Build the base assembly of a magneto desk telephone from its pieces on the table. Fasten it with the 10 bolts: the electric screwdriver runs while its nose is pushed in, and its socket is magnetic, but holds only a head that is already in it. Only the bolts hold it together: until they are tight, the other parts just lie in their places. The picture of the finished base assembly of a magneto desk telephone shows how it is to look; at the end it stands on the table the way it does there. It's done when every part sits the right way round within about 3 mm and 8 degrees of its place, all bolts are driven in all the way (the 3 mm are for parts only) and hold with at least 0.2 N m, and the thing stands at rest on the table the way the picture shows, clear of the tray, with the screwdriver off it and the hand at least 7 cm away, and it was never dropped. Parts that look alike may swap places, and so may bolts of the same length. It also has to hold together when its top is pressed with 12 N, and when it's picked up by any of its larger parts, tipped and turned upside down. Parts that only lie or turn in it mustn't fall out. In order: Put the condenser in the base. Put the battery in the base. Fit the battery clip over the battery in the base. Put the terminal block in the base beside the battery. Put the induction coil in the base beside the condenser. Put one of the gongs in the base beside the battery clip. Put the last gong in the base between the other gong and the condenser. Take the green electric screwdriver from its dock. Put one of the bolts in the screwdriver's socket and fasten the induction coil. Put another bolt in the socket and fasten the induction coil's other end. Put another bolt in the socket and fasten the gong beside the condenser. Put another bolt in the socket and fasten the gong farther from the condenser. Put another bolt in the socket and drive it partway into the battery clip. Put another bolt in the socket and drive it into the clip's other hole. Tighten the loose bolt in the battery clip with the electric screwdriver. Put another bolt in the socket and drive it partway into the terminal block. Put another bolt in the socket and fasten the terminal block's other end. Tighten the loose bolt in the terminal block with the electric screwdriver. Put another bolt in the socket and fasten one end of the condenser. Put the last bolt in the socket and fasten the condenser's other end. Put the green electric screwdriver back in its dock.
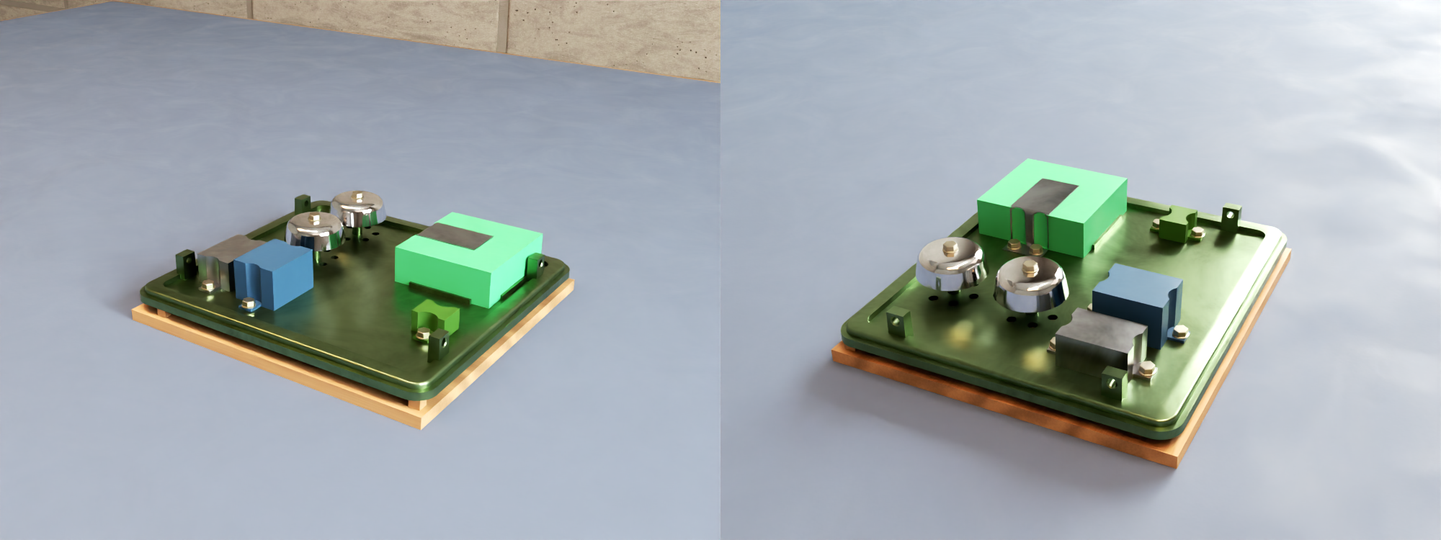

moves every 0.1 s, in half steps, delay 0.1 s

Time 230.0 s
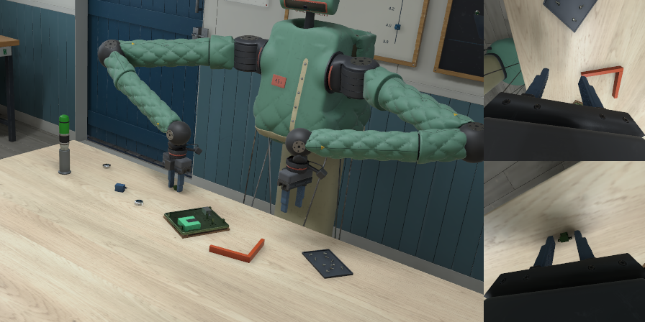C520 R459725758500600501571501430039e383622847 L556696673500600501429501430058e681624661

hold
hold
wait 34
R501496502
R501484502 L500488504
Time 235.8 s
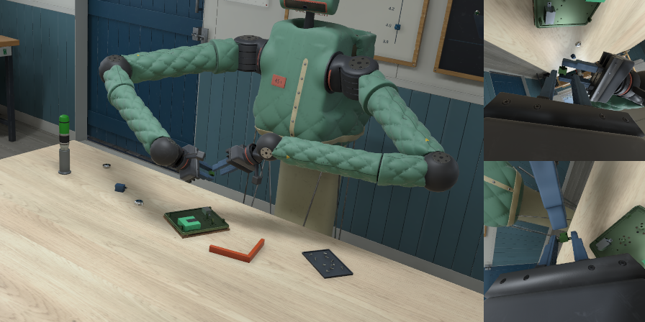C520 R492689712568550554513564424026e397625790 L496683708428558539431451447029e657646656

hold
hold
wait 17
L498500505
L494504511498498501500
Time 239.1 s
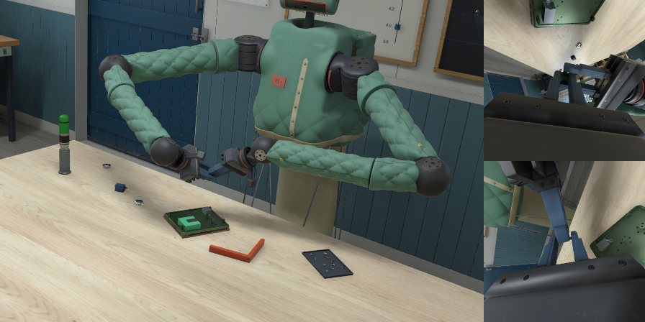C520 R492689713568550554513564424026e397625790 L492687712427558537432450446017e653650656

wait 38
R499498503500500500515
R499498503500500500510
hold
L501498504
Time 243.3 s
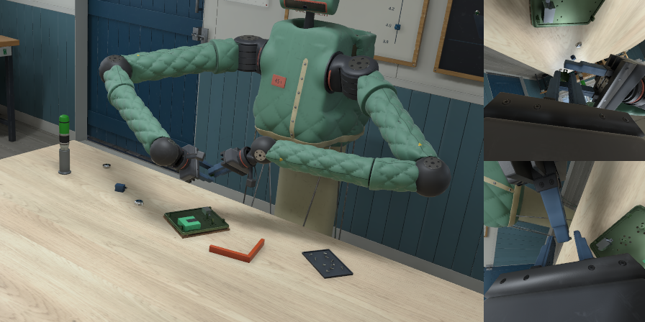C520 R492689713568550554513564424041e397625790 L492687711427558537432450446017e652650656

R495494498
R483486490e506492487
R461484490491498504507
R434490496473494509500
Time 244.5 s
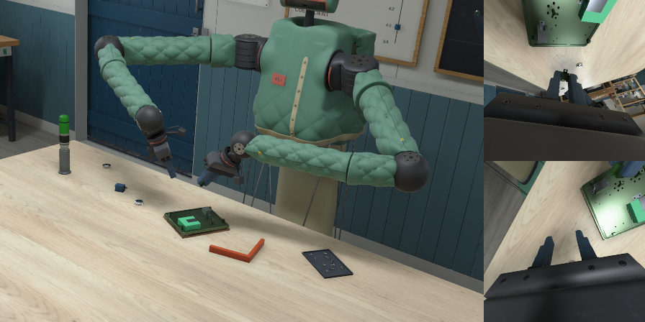C520 R456697727533593516529506404043e385614825 L482695706446579529421464450017e635647651

R425526556455468539500 L457538468478496455500
R423522555456468541500 L456536466478496455500e361466491
R420520554460466544500e500502608 L460536464478496455500
R418522559464466549500 L464532463478498455500
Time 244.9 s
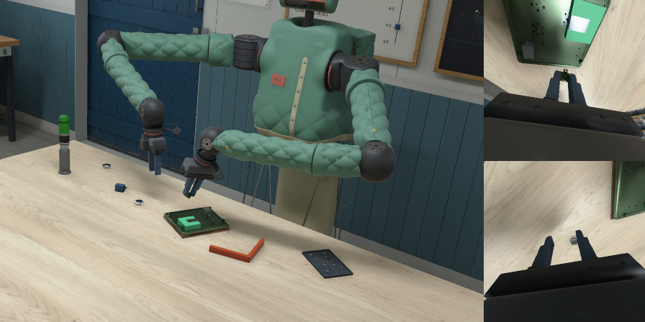C520 R440702738506599489551488415043e383612850 L473704699473595515414483452017e609640649

R415518558465468553500 L470528467480498461500
R417524561470470553500 L478536477484498472500
R421526551473472550500e519516596 L486540486491498482500
R432532536478478543500 L494540496
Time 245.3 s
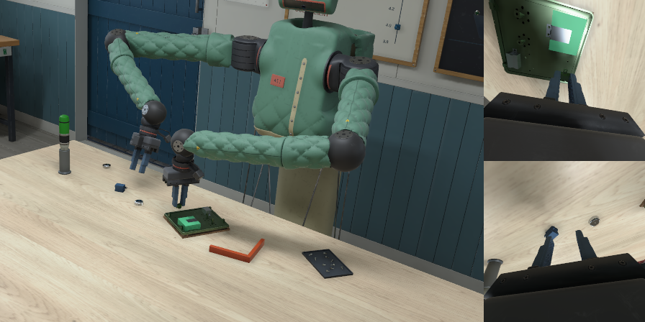C520 R422707750476591465573492432043e385614875 L467712693498600503412499452017e587635650

R449532518487486531500 L499534498
R473528502493494516500 L501528502500500500500
R487516494 L500512500
R497506497
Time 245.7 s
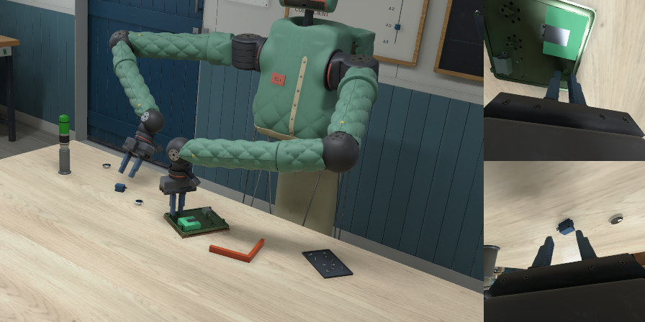C520 R413713753465582454579500439043e388617885 L466718693500600502413501452017e584638652

hold
hold
hold
hold
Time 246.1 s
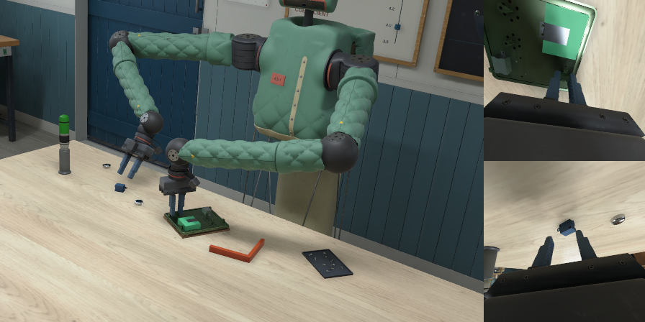C520 R413714753465582454579500439043e388617885 L466719693500600502412501452017e583638652

L502498499
hold
hold
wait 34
L502504499498500501500
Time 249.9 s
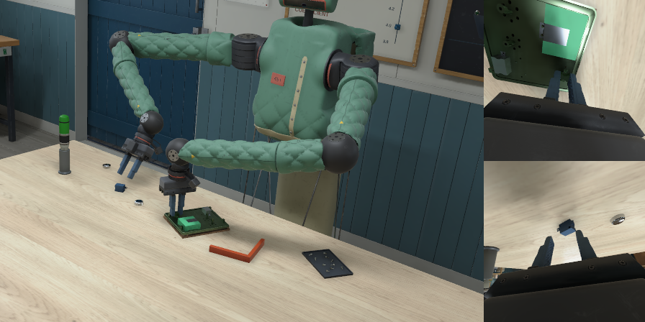C520 R413714753465582454579500439043e388617884 L466719693500600502413501452017e583638652

L503510497
L504510499
L504504499
L503502501
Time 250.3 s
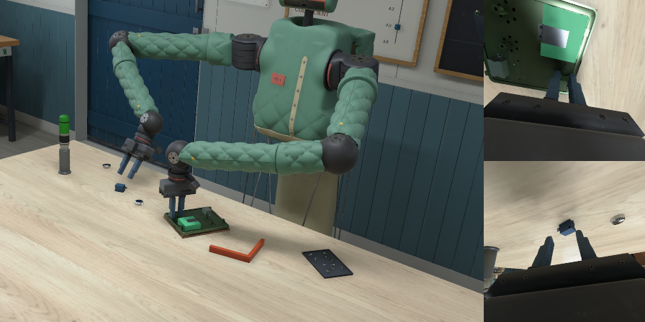C520 R413714753465582454579500439043e388617884 L466721693500600501413500452017e583639653

hold
L501502502
hold
hold
L503502501
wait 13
L504500500500500500500
L506500500
L506500498
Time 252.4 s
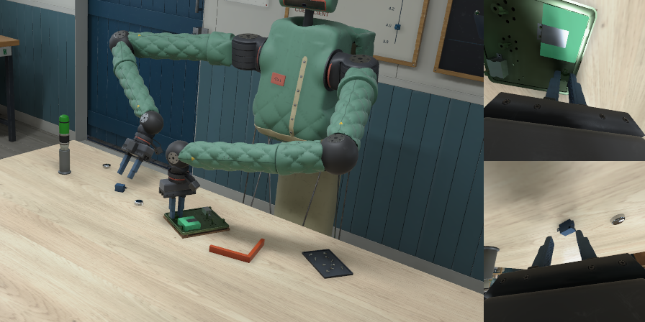C520 R413714753465582454579500439043e388617884 L466721693500600501413500452017e583639653

L506502498
hold
hold
hold
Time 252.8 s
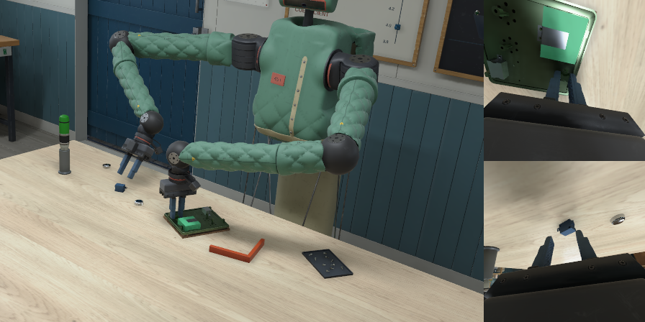C520 R413714753465582454579500439043e388617884 L466721692500600501413500452017e584639653

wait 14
L503500501
L503498501499498498500
hold
hold
hold
hold
hold
hold
hold
hold
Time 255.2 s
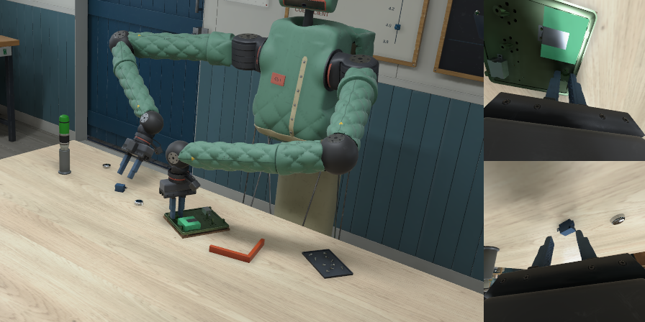C520 R413714753465582454579500439043e388617884 L466721692501600500413501451017e583639653

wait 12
L504498500498502501500
hold
L503498501500500500500
hold
hold
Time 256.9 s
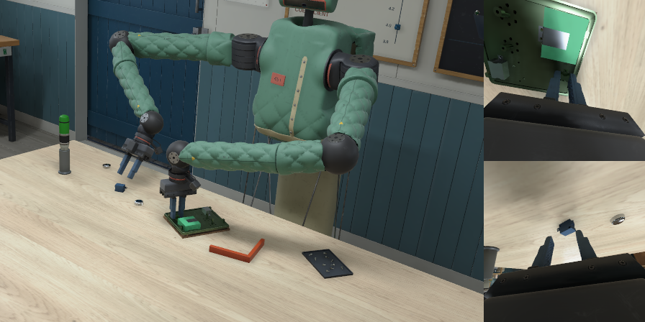C520 R413714753465582454579500439043e388617884 L466721692501600500413500451017e583639653

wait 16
L503498501500500500515
L503498501500500500508
hold
hold
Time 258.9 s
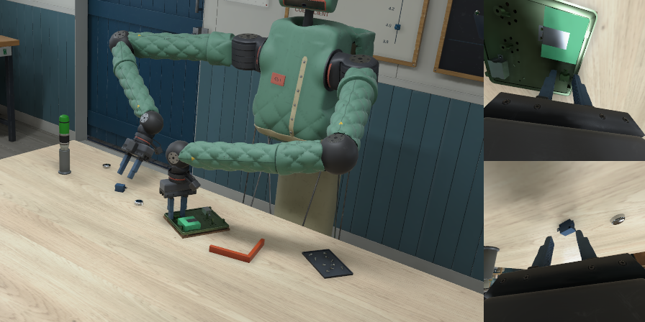C520 R413714753465582454579500439043e388617884 L466721692501600500413501451032e583639653

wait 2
L502494499
L503484501
L503472501
L503458501
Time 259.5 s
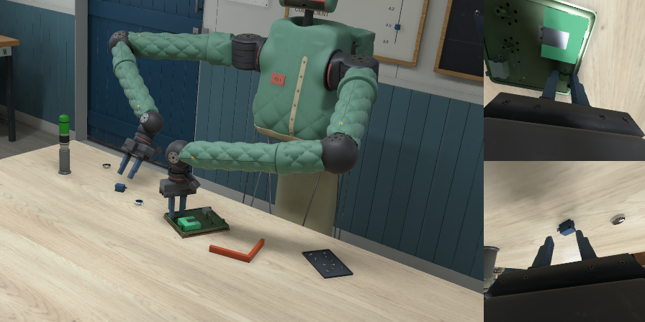C520 R413714753465582454579500439043e388617884 L466720692501600500413501451025e583638653

L502454499
L503462501
L503478503
hold
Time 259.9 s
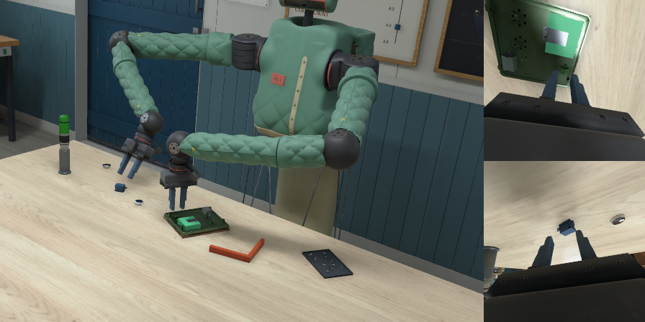C520 R413714753465582454579500439043e388617884 L466712692501600500413501451025e584635652

L503494501
hold
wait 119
R502496499502500499500
R503494497508498499500
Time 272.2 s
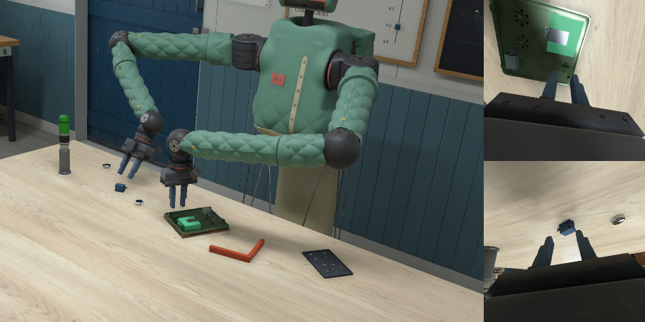C520 R413714753465582454579500439043e388617884 L466711692501600500413501451025e584634651

R501490493518496497500
R498488490536494492500 L502498499
R495486487550490486500
R495488483560488483500e480466390
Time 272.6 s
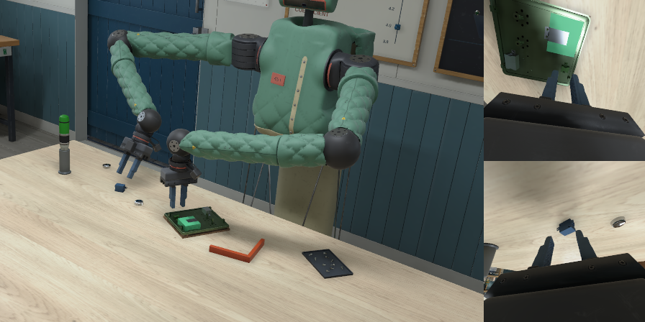C520 R412713751468588465580506441043e386615879 L466711692501600500413501451025e584634651

R495490483563486481500
R495494483562486477500
R496498484563486475500
R498502484560486472500e500494366
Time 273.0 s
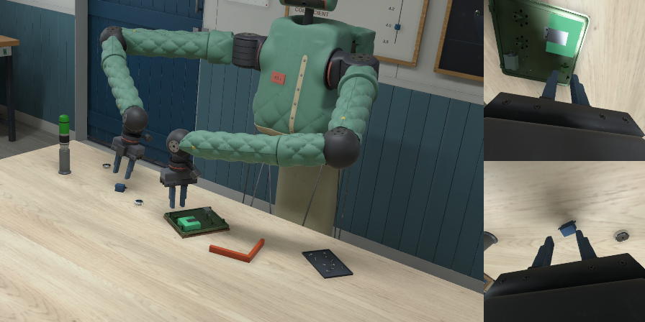C520 R410712748482598503587517454043e383609858 L466711692501600500413501451025e584634652

R499502481561484469500
R498508479558486466500
R500514478555488465500
R499516481547490468500
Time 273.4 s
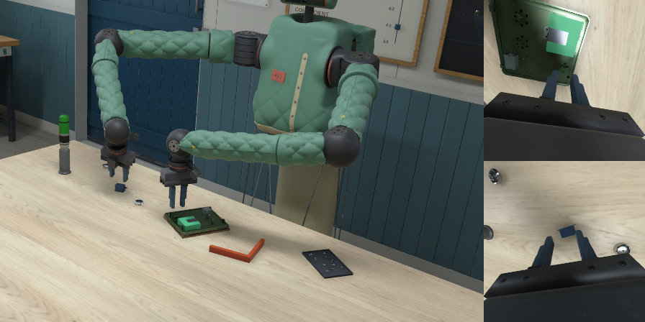C520 R409714744501591542595513470043e384609834 L466711692501600500413501451025e584633652

R501516487539492474500e523536396
R501512493527496483500
R500506496517498489500
R502498499509498494500
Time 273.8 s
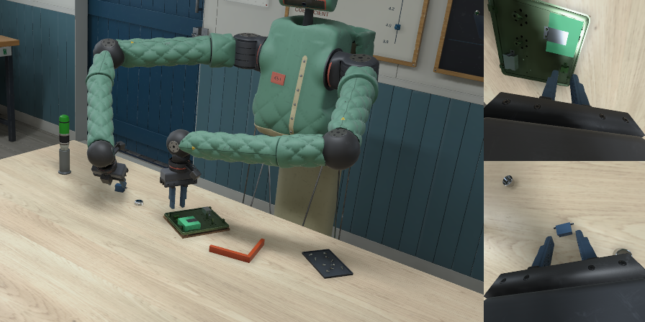C520 R409718741514573566597502478043e387615816 L466712692501600500413501451025e584634652

hold
hold
hold
hold
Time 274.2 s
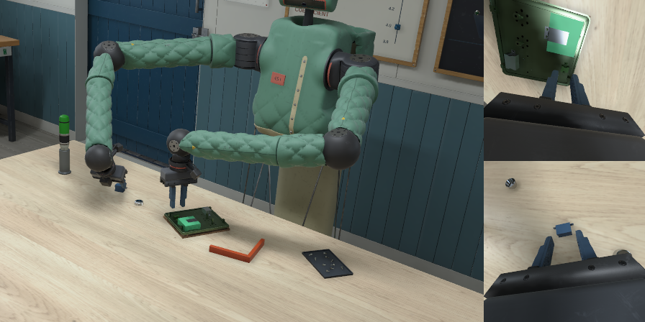C520 R409718741515570569598500478043e388616814 L466711692501600500413501451025e584634652

hold
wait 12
R501502504
R504510509
R505518517
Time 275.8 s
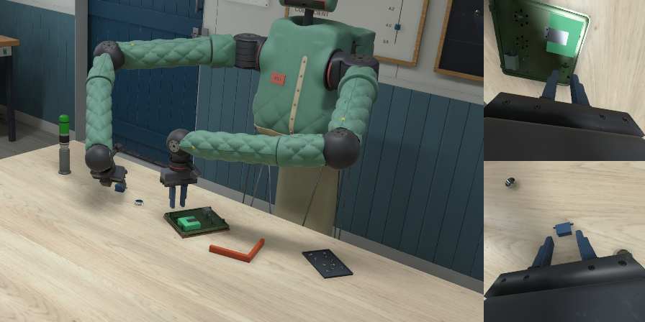C520 R409718741515571569598500478043e388616814 L466711692501600500413501451025e584634652

R505522524
R505520524
R505512517
R504506511499500503500
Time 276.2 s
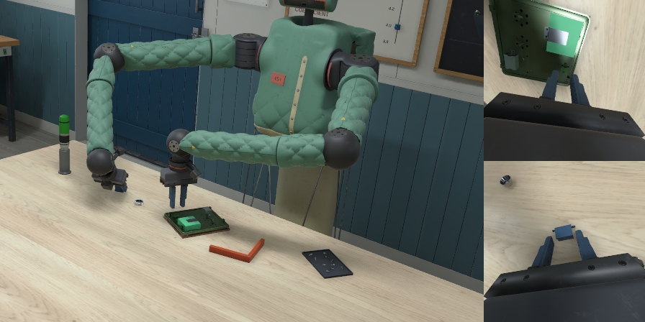C520 R410723745515571569598500478043e388619816 L466711692501600500413501451025e584634652

hold
hold
hold
R503496501500500500483
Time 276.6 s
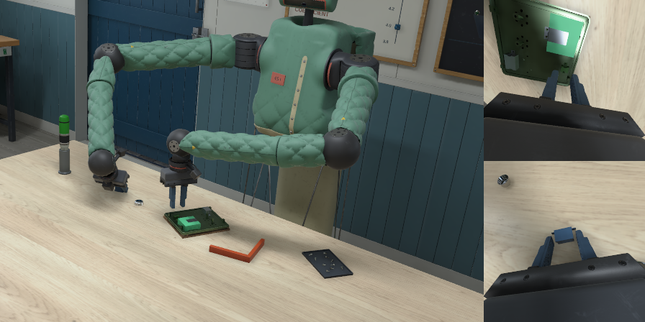C520 R410724746515571569598501479043e387619817 L466711692501600500413501451025e584634652

hold
hold
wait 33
L503496501
R503484501 L503484501
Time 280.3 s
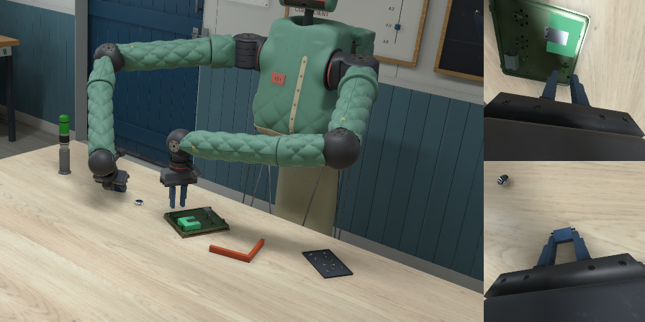C520 R410724746515571569598501478031e387619817 L466711692501600500413501451025e584634652

R504470500 L506470500
R520454490494502511500e500478489 L536466492
R542448477486504525500 L574470485e563484481
R569458462476508538500 L606478479
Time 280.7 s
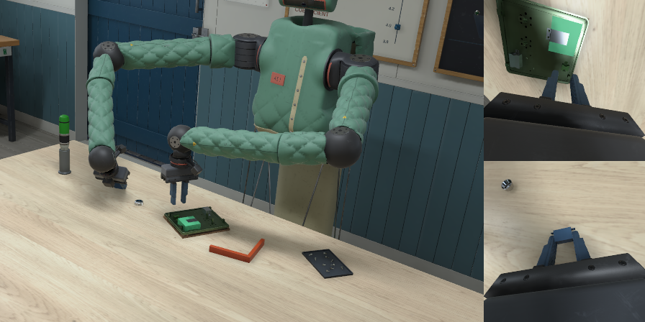C520 R411720746513572568598502478031e387616818 L468707692501600500413501451025e586632650

R585474453468512545500 L614482478
R591492453463516547500 L618490477
R591496453458516547500e514488454 L613486476e608488491
R589496453458518545500 L613484474
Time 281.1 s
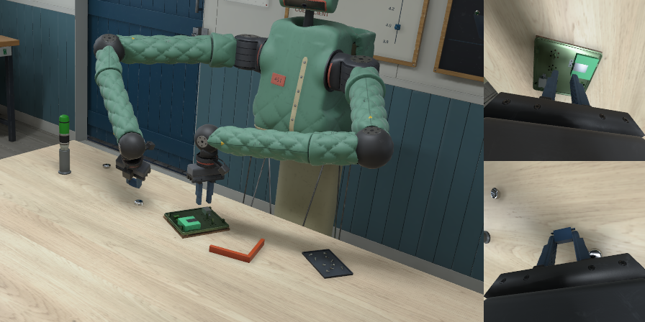C520 R426714737494586551591526468031e387610814 L490704687500600500413500451025e608629646

R591492453454518542500 L612482472
R590492451451520539500 L615484475
R591488448450520537500e528504424 L615484482e617484511
R594488445449518533500 L614486482503500501500
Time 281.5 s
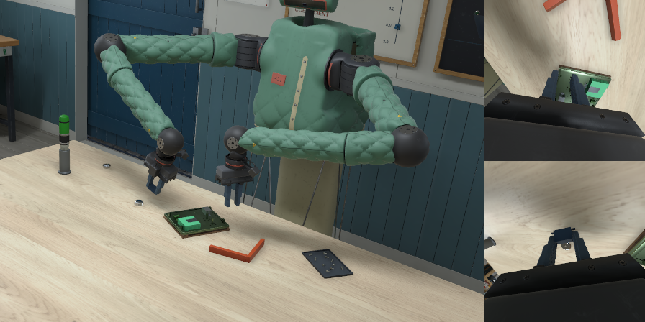C520 R444714727471593524576537446031e390608805 L513701682500600500413500451025e633625646

R598488443446518532500 L611484475
R597488446445518529500e546530406 L611486475
R593484448443516525500 L610486478
R586482452444514520500e553534412 L598488482e597482532
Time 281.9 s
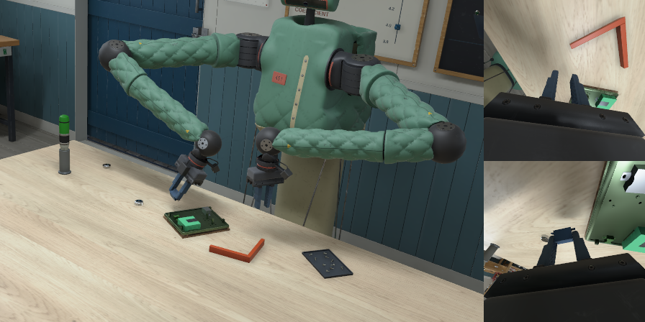C520 R464711715451587495559528424031e398611786 L537698677499600501413500451025e659621652

R582488456443512519500 L583488486
R559506470456508513500 L556490490
R537526481471506507500e538544455 L537490491
R515536494 L518498497
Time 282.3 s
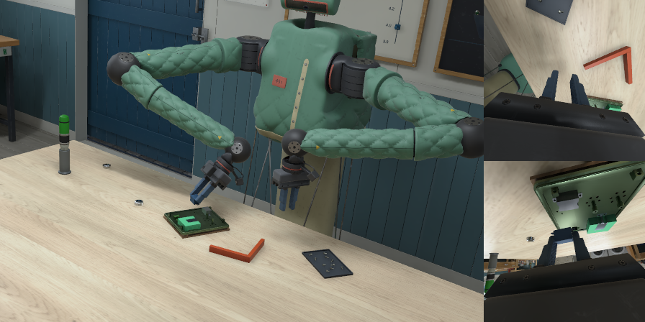C520 R481710706439573469550504413031e409619771 L554696673499600501413500451025e677618659

R504530500496500501500
R501516504
L499496503
hold
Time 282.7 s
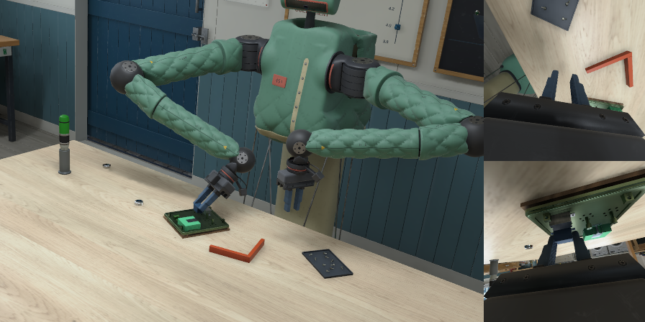C520 R483716704438570465549500413031e411624767 L557697673500600501413500451025e680618660

R499498503
R499498503
hold
hold
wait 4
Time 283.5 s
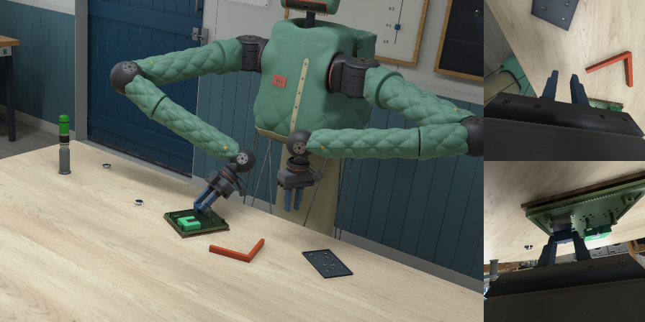C520 R483716704438570466549500413031e411624767 L557697673500600501413500451025e680618660

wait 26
R499498503
R499504503
R499510503
R499510503
R499504503
R501502502500502500500
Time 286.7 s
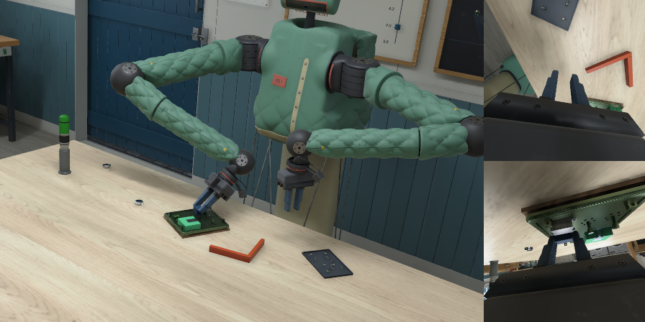C520 R482718704438570466549500413031e412626768 L557697673500600501413500451025e680618660

hold
R501500502500500500500
hold
hold
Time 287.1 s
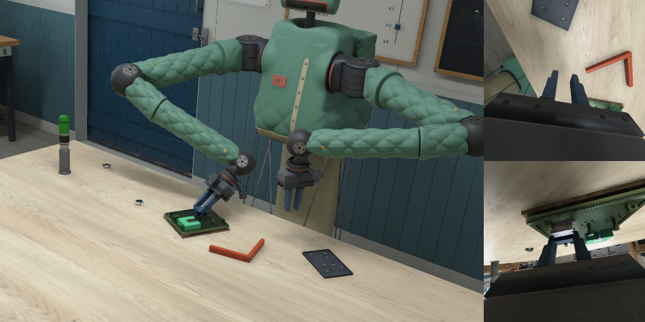C520 R483719704438570466548500412031e412627767 L557697673500600501413500451025e680618660

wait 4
R501500502500500500514
R501500502500500500507
hold
hold
